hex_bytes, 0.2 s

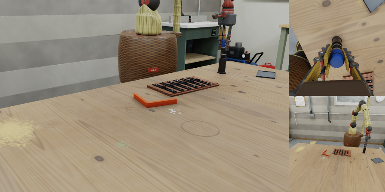R 448 239 1594, 0 100 0, 45 0 -89, 31. Base. Camera 389, 0 32 95, 100 -2 0

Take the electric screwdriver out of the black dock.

7FB7FC7E7800800800FFF800800800
